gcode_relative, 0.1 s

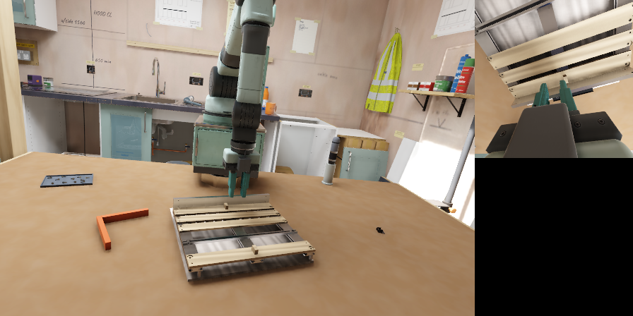R 329 27 849, 0 0 -100, 16 -99 0, 25. Camera 1062 -43 1160, -96 8 -27, 5 99 11

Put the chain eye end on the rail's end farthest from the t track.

G91 G1 X0.5 Y21.8 Z3.4 A0.0 B0.0 C-5.5 S24.7
